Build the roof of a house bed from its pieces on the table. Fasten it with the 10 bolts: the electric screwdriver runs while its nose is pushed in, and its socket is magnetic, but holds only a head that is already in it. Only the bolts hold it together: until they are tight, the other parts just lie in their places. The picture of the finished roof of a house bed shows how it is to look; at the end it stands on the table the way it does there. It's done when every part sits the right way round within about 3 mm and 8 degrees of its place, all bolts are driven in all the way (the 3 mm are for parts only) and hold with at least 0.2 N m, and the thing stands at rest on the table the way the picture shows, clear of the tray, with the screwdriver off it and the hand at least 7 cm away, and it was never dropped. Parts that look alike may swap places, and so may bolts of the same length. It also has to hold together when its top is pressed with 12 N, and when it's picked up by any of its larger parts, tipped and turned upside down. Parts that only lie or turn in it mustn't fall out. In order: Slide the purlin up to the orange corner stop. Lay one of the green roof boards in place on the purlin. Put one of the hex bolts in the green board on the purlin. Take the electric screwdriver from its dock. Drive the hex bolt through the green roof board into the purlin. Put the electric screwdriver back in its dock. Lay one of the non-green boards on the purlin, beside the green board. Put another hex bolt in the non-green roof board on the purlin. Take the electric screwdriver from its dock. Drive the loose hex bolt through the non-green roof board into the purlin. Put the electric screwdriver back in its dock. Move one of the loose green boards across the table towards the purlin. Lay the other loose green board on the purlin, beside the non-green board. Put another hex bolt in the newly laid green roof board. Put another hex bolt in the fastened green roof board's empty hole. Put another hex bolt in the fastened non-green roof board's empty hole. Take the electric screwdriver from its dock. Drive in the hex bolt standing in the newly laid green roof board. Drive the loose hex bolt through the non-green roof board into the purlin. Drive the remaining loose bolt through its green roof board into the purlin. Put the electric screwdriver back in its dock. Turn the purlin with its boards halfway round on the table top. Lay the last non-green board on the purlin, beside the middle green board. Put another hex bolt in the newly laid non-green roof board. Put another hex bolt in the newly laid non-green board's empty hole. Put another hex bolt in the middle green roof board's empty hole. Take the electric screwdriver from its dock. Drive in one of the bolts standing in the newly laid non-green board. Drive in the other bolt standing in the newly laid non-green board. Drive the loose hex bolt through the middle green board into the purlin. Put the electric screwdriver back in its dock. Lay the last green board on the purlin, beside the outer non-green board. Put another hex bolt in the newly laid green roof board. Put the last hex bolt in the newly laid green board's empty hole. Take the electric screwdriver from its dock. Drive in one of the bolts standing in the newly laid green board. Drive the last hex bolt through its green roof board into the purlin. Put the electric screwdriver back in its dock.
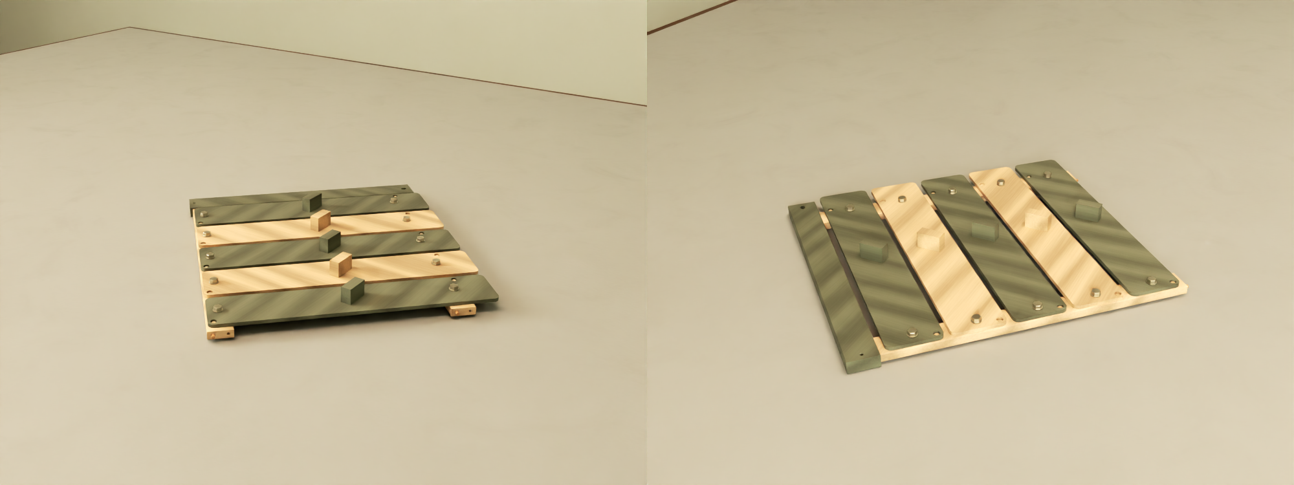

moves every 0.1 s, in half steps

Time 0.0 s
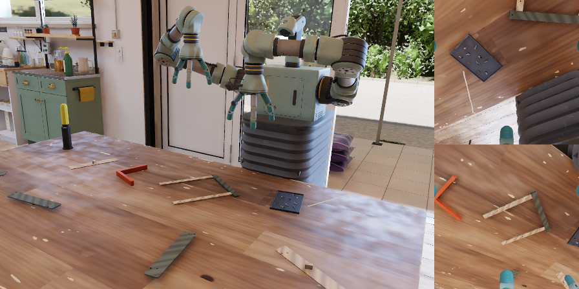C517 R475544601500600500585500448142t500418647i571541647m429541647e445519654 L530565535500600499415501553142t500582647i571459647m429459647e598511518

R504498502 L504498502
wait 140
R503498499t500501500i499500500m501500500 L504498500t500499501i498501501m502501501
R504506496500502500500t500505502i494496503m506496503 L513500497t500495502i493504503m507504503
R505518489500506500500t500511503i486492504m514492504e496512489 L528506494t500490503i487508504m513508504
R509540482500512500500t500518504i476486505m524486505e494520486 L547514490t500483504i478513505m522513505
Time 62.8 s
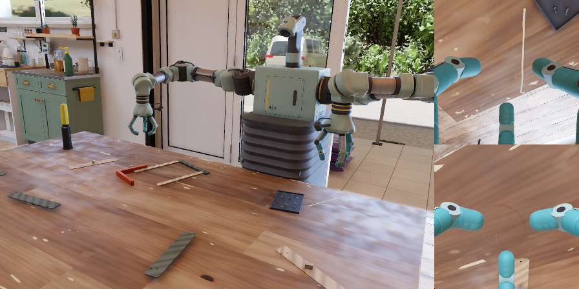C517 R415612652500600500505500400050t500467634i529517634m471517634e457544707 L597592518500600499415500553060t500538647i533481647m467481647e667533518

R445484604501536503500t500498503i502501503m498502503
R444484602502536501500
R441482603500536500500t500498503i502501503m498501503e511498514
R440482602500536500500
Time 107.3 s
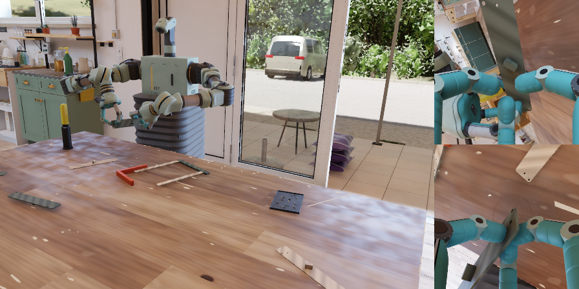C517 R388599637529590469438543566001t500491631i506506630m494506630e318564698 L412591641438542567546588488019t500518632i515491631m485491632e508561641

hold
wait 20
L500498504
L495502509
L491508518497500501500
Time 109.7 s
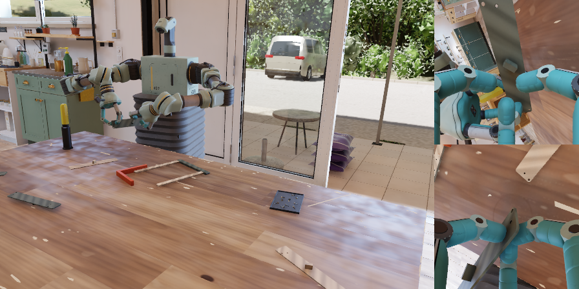C517 R388599637529590469438543566001t500491631i506506630m494506630e318564697 L412592642438542567546588487022t500519632i517490633m484491632e508561641

L484514528495500502500
L478518534493502501500
L476520535493502501500
L476520530495500502500
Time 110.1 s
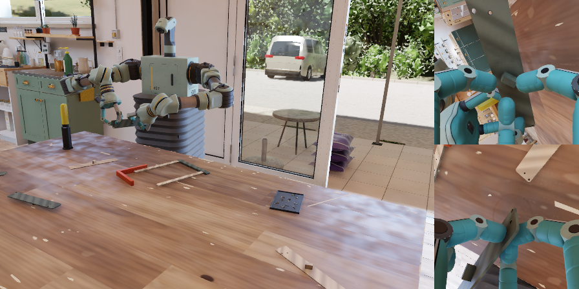C517 R388599637529590469438543566001t500491631i506506630m494506630e318564697 L408595647439544565545588483022t500519632i517490633m484490632e507563641

L481514524
L487508516
L493502510
hold
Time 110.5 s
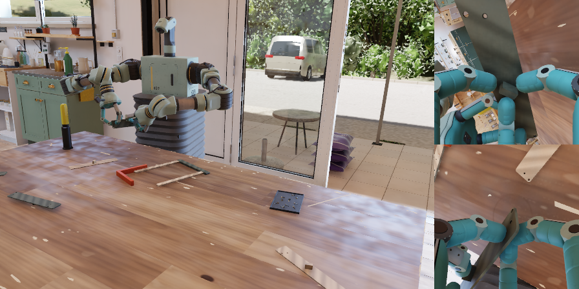C517 R388599637529590469438543566001t500491631i506506630m494506630e318564697 L405597650438544565545588483022t500519632i517490633m484490632e506565641

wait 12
L501498503
hold
hold
hold
hold
hold
hold
hold
hold
L496496503
L489496504
L488496505
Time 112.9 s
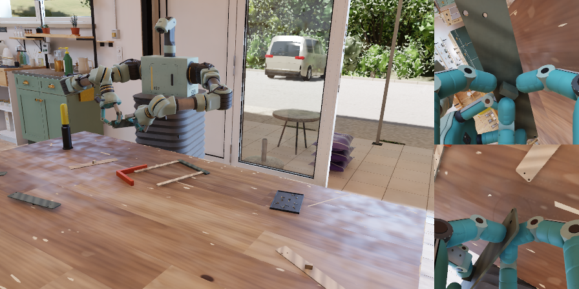C517 R388599637529590469438543566001t500491631i506506630m494506630e318564697 L405597650438544565545588483022t500519632i517490633m484490632e506565641

L491500504
L496500504
hold
L500498504
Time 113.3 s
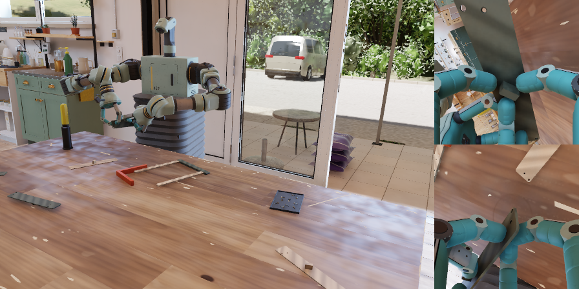C517 R388599637529590469438543566001t500491631i506506630m494506630e318564697 L404598650438544565545588483022t500519632i517490633m484490632e505566641

Lt500497500i498501500m502501500
Lt500495500i496503500m504502500
Lt500495500i496503500
Lt500496500i495503500m504503500
Lt500496500i495502500m504503500
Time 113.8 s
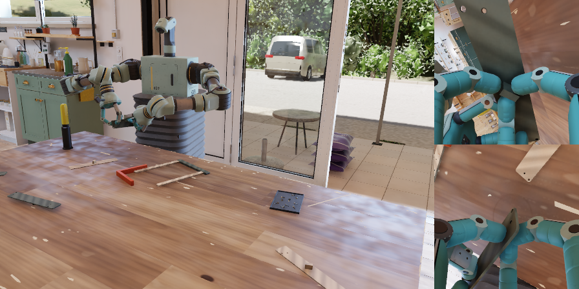C517 R388599637529590469438543566001t500491631i506506630m494506630e318564697 L404598650438544565545588483013t500514632i513493633m487493633e505566641

Lt500496500i495502500m504503500
Lt500498500i495503500m501500500
Lt500499499i498501498m502501498
hold
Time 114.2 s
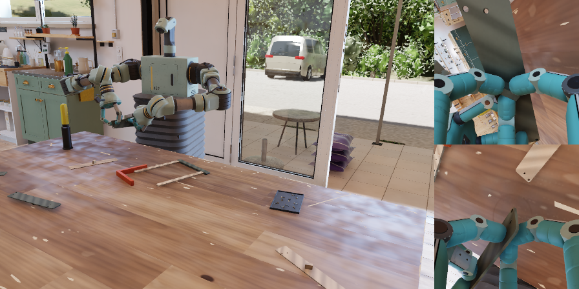C517 R388599637529590469438543566001t500491631i506506630m494506630e318564698 L404598650438544565545588483008t500512633i509495634m489493633e505566641

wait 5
Lm501502499
hold
Lt500499499
Rt500506496m505495495
Rt500503498i497498498m503497498 Li499501500
Rt500499500i500500501m500500501
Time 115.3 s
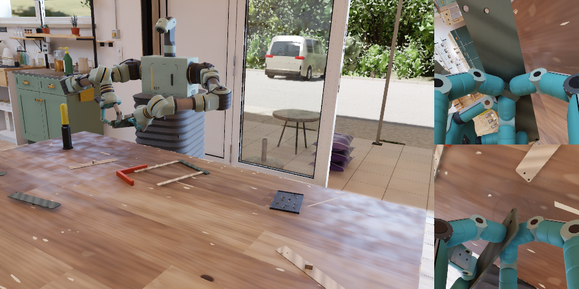C517 R388599637529590469438543566001t500491631i507506630m494506630e318564697 L404598650438544565545588483008t500512633i510494633m489494633e505566641

Rt500498500i501501500m499501500
Rt500497500i503502500m497502500
Rt500496499i504502499m496502499
Rt500494500i505502500m494502500
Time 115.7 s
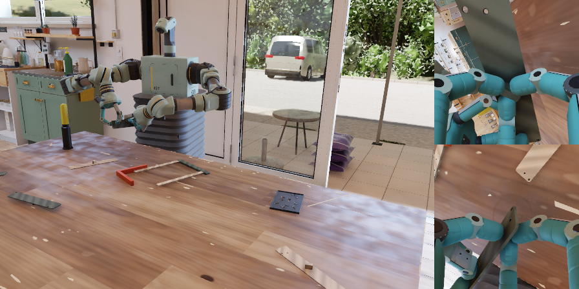C517 R388599637529590469438543566009t500487631i510508630m491508630e318564697 L404598650438544565545588483008t500512633i510495633m489494633e505566641

Rt500495501i505502502m494502502
Ri504501502 Li500500499
Ri503501502m497501502
Rm498500501
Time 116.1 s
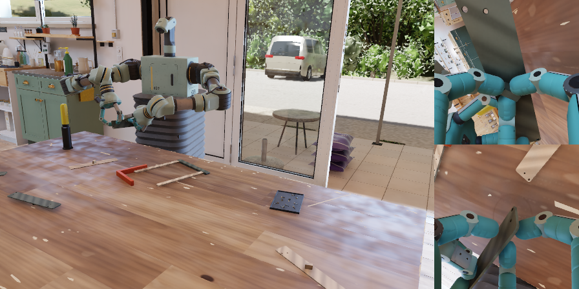C517 R388599637529590469438543566018t500483632i514509632m486509632e318564697 L404598650438544565545588483009t500512633i510494632m489494633e505566641

Rt500494500i506503501m494502500
R499496502
Rm496502500
hold
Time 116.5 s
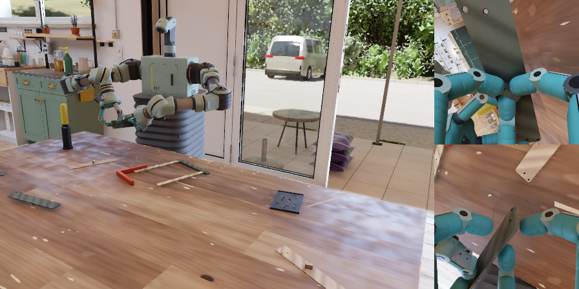C517 R388599637529590469438543566030t500477632i520512633m480511632e318564698 L404598650438544565545588483009t500512633i510494632m489494633e505566641

R501496503
hold
R500492504t500498500i502501500m498501500
R497486505
R493474510
R489464512
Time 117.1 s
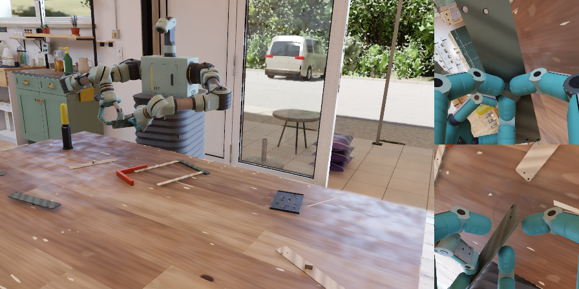C517 R387597637529590469438543566034t500475632i521513633m479512632e317562698 L404598650438544565545588483009t500512633i510494632m489494633e505566641

R487456516
R487456516
R491466513
hold
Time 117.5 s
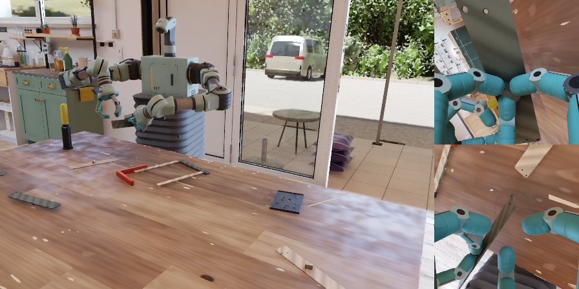C517 R385590640529590469438543566034t500475632i522513633m479512632e315558699 L404598650438544565545588483009t500512633i510494632m489494633e505566641

hold
hold
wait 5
L509500496493504501500
L520504488486506502500
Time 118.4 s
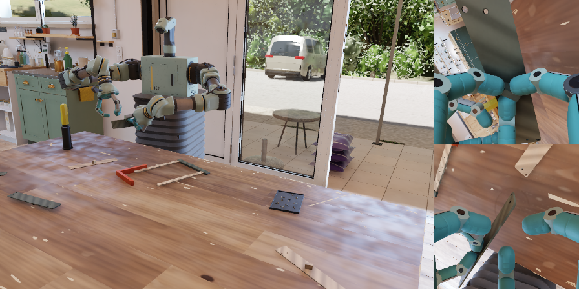C517 R385589640529590469438543566034t500475632i522513633m479512632e315557699 L404598650438545565545588482009t500512633i510494632m489494633e505566641

L537510472474512503500
L555516458462518503500
L569522447449526503500
L578526443442532504500
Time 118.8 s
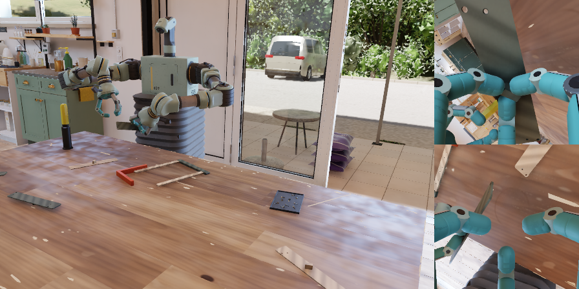C517 R385589640529590469438543566034t500475632i522513633m479512632e315557699 L413601643444558560539582458009t500512633i510494632m489494633e509561641

L583526439440538503500
L586526436442540500500
L585526433445542499500
L585528433445546497500
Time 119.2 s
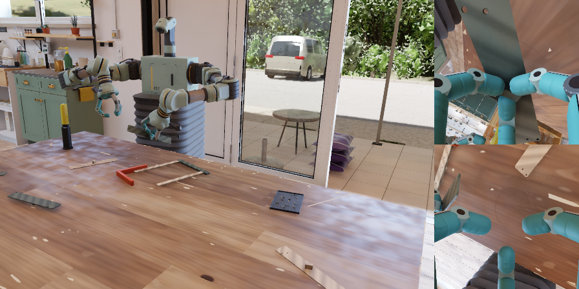C517 R385589640529590469438543566034t500475632i522513633m479512632e315557699 L429608630456577546523559423008t500512633i510494632m489494633e514554642

L584528435447548494500
L585530438450550493500
L584530440452552489500
L584532440455554486500
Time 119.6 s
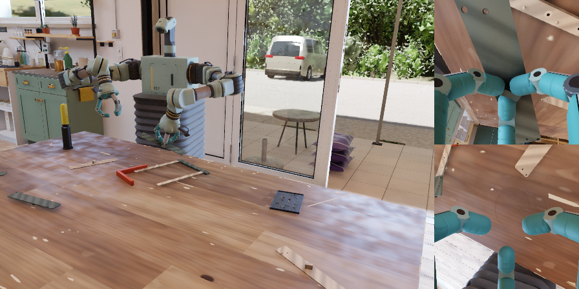C517 R385589640529590469438543566034t500475632i522513633m479512632e315557699 L446614617472591530496530405008t500512633i510494632m489494633e518549643

L583532437457556483500
L583532437460556482500
L580532439464554482500
L574532446469550482500
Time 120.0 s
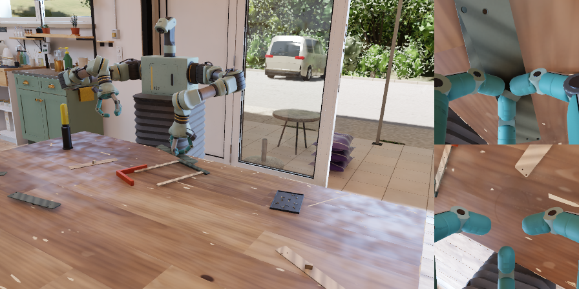C517 R385589640529590469438543566034t500475632i522513633m479512632e315557699 L460620606488598514467509406008t500512632i510494632m489494633e520546644

L560532456475540483500
L542532470482528487500
L523528485491516491500
L509522496t500498499
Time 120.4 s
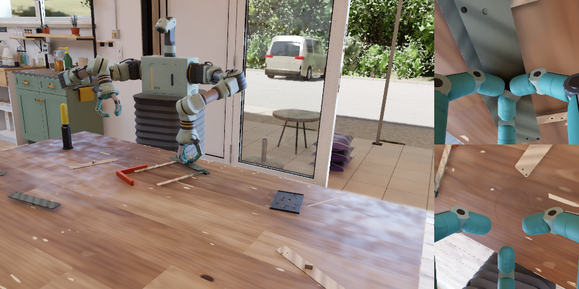C517 R385589640529590469438543566034t500475632i522513633m479512632e315557699 L472628597500600501445501417008t500512632i510494632m489494633e520547644

L502512501
L499504502498500499500
Lt500499499
hold
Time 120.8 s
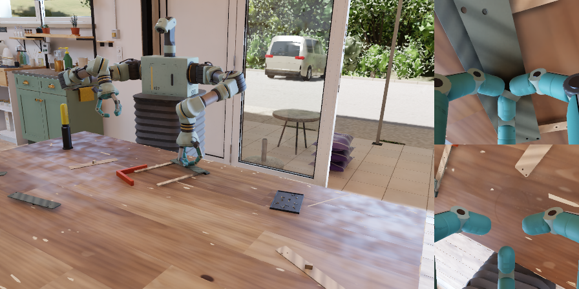C517 R385589640529590469438543566034t500475632i522513633m479512632e315557699 L472630597501600500444501417008t500512632i510494632m489494633e520548644

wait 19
R499496502
hold
hold
hold
hold
hold
hold
hold
hold
L499500502
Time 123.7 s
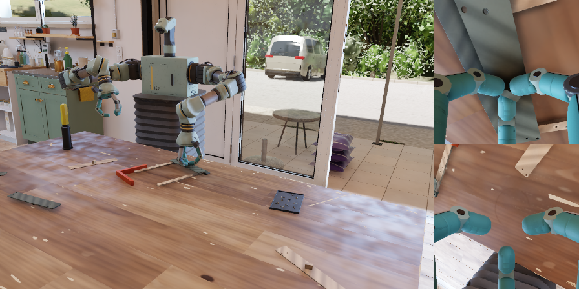C517 R385589640529590469438543566034t500475632i522513633m479512632e315557699 L472630597501600500444501417008t500512632i510494632m489494633e520548644

L499502502502500501500
L497504501
L497502501
L497500501
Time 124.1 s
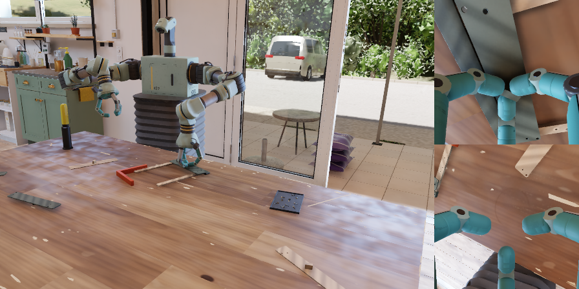C517 R385589640529590469438543566034t500475632i522513633m479512632e315557699 L472631597501600501444501417008t500512632i510494632m489494633e519549644

L500500500
L500500500
L499502502
L499502502
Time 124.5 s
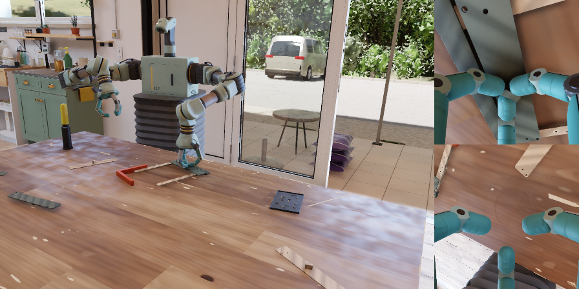C517 R385589640529590469438543566034t500475632i522513633m479512632e315557699 L472632597501600501444501417008t500512632i510494632m489494633e519549643

hold
L499500502
L498500504
hold
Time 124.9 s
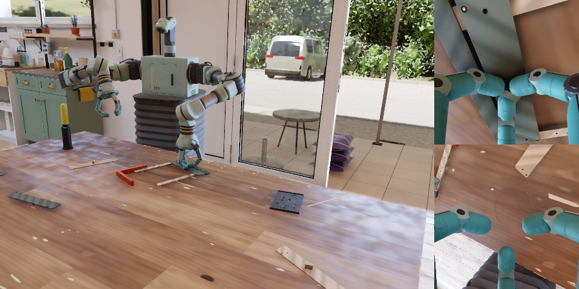C517 R385589640529590469438543566034t500475632i522513633m479512632e315557699 L472632596501600501444501417008t500512632i510495632m489494632e519550643

Li498501499m502501499
L501500503502500501500
hold
L501498503500500500500i499500500
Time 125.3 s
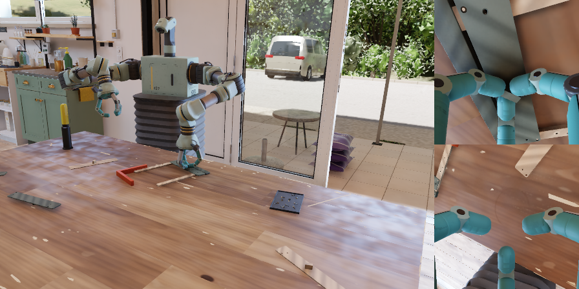C517 R385589640529590469438543566034t500475632i522513633m479512632e315557699 L472632596500600502444502417008t500512632i509495632m489494632e519550643

L498498504
hold
hold
Lm501502499
hold
hold
hold
hold
hold
hold
hold
hold
hold
Li500501500
hold
hold
hold
hold
hold
hold
hold
hold
hold
hold
Li499500499
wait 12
Lt500499500m500501500
Lt500501500i499500500m501500500
Lt500502500i501499500m499499500
Lt500503500i503498500m497498500
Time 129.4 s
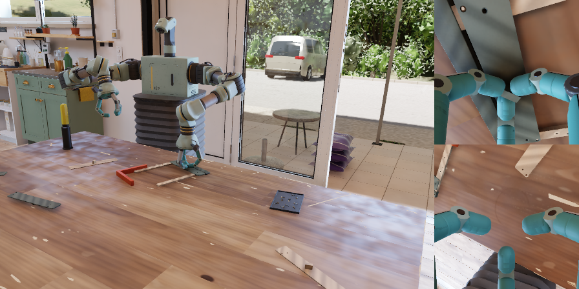C517 R385589640529590469438543566034t500475632i522513633m479512632e315557699 L472632597501600501444501417008t500513632i509495632m490494632e519550643

Lt500504500i504498500m495498500
Lt500506500i506497500m495497500
Lt500506501
Li503498501
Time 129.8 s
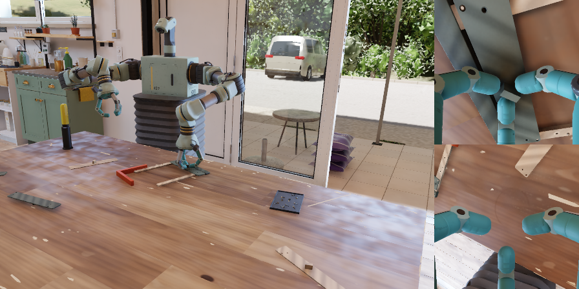C517 R385589640529590469438543566034t500475632i522513633m479512632e315557699 L472633597501600501444501417020t500519632i515492632m485491632e519550643

Lt500503501
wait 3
Lt500500501i501499501
Li501499500
hold
L501498503t500499500
hold
L501496503
L499492502
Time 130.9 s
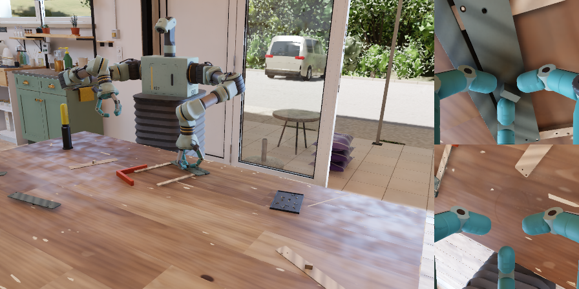C517 R385589640529590469438543566034t500475632i522513633m479512632e315557699 L472632597501600501444501417023t500520633i517490632m484490632e519550643

L499490502
Lt500499500
L498494504
hold
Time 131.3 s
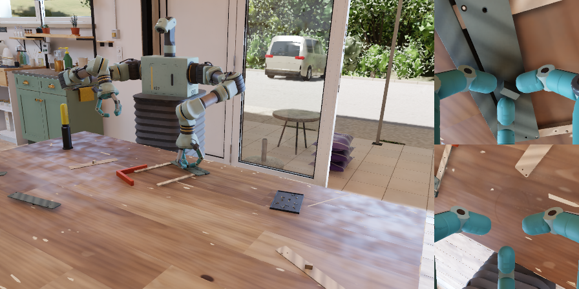C517 R385589640529590469438543566034t500475632i522513633m479512632e315557699 L472631597501600501444501417022t500519633i517490632m484490632e519550643

hold
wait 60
L501494503
L501486503
L501474503500502500500t500502500i502499500m498499500
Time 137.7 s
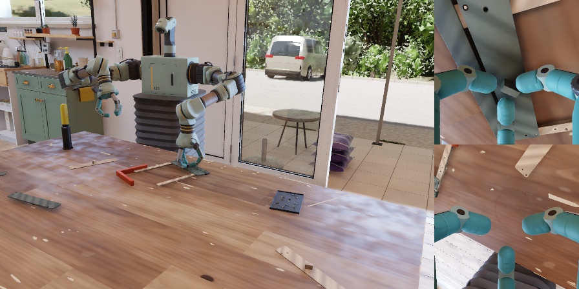C517 R385589640529590469438543566034t500475632i522513633m479512632e315557699 L472630597501600501444501417022t500519633i517490632m484490632e519549643

L504460504500506500500
L511452505500514500500t500506500i505497500m494497500
L521450506500526500500t500507500i506497500m493497500
L532456507500536500500t500505500i504498500m495498500
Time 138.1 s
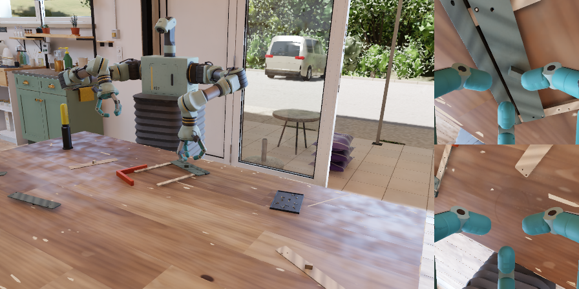C517 R385589640529590469438543566034t500475632i522513633m479512632e315557699 L474622597501600501435501424035t500526633i522487632m478487632e521544645

L541466507499548502500t500509502i509495504m491495504
L546476507500556500500t500504500i504498500m496498500
L548480506500560500500t500507503i510495507m491495507
L548480506500560500500i505497503m496497503
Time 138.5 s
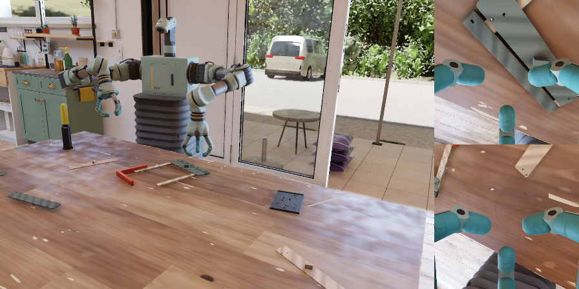C517 R385589640529590469438543566034t500475632i522513633m479512632e315557699 L483618598501600501412501452052t500533635i530483637m470483637e528541648

L548480506500560500500t500509510i507496510m493496510
L547478508500560500500t500506506i504498504m496498504
L547478508498560499500t500512509i509494507m490494507
L547478508497560501500t500504503i502499502m498499502
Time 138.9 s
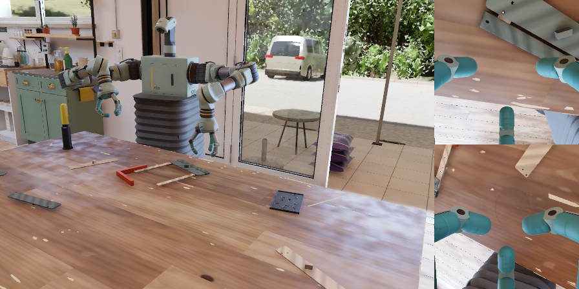C517 R385589640529590469438543566034t500475632i522513633m479512632e315557699 L493614599501600500401501489072t500544645i538478645m462478645e534538652

L548478506499560502500t500508503i508495503m492495503
L547480508500558500500t500498500i500500501m500500501e519484516
L541480507501552498500t500508501i507496501m493496501
L534482508500544500500t500511501i508495501m491495501
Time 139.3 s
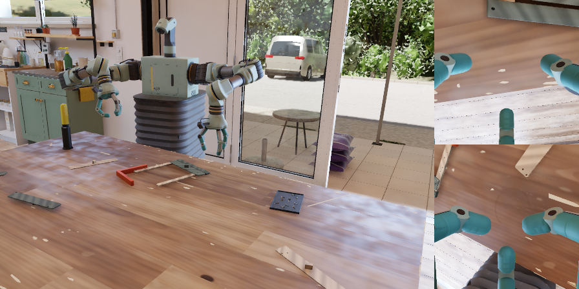C517 R385589640529590469438543566034t500475632i522513633m479512632e315557699 L501611600500600500403500526082t500549646i543475646m457475646e539536656

L523484507500532500500t500519500i516491500m484491500
L515490505500520500500t500521500i519489500m481489500
Lt500525500i519489501m481489501
Lt500517500i516491499m484491499
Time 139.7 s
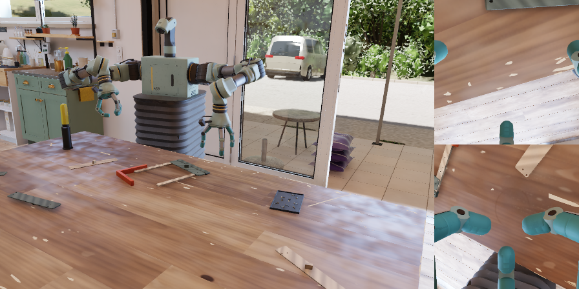C517 R385589640529590469438543566034t500475632i522513633m479512632e315557699 L504610600500600500407500537137t500577647i565462648m434462647e541535658

Lt500507500i509495499m491495499
Lt500503499
hold
Lt500501500
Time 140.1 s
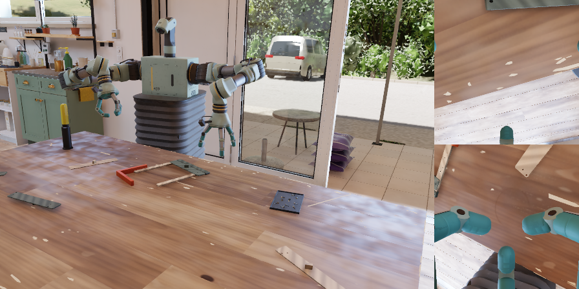C517 R385589640529590469438543566034t500475632i522513633m479512632e315557699 L504610600500600500407500537142t500583646i571459646m429459646e541535658

hold
hold
B501505498
B503513496
B505521493
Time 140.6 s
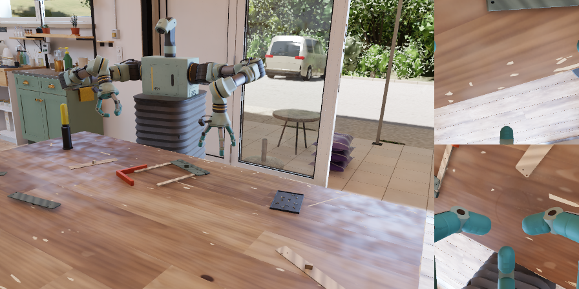C517 R385589640529590469438543566034t500475632i522513633m479512632e317557699 L504610599500600500407500537142t500582647i571459646m429459646e543535656

R507498499501500503500 B507529491
B508538488
R504498500 B510545486
B512550484
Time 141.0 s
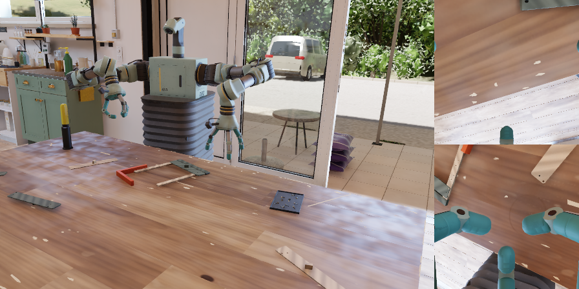C517 R394589634528591468440542568034t500475632i522513633m479512632e329557694 L512610590500600500408500540142t500582647i571459646m429459646e553535644

B513555482
B514560480
L501498503 B515564480
B516566479
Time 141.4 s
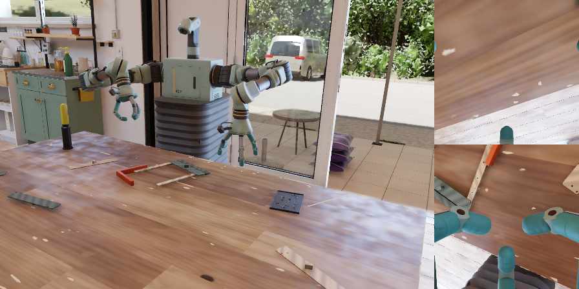C517 R411589622526591467444542572034t500475632i522513633m479512632e347557687 L526610571500600500411500546142t500582647i571459646m429459646e568535624

B516566479
B516566479
B515566479
B515563479
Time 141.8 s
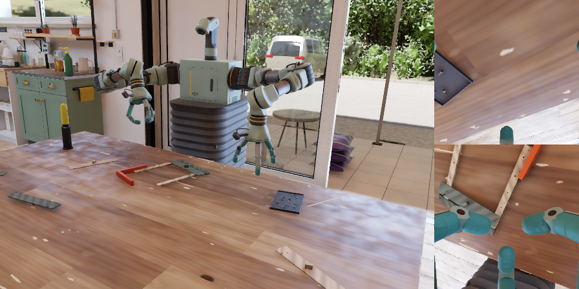C517 R428589608523591465449542575034t500475632i522513633m479512632e368557678 L539610550500600500414500551142t500582647i571459646m429459646e585535601

B514560480
B513555482
B511550484
B510544486
